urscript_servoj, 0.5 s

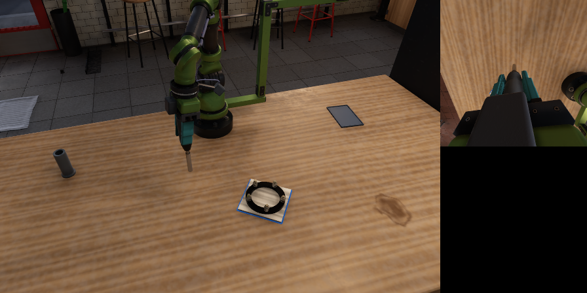R joints -13 7 -37 98 -24 84 32, 354 -158 257, 5 -12 -99, -98 -18 -3, 35. Camera 1023 -227 782, -74 19 -65, 26 96 -2
servoj([-0.2230, 0.1276, -0.6497, 1.7113, -0.4266, 1.4586, 0.5592])
rq_move(160)

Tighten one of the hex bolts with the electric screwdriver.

servoj([-0.3823, 0.1958, -0.5120, 1.6680, -0.4026, 1.4375, 0.7567])
rq_move(255)
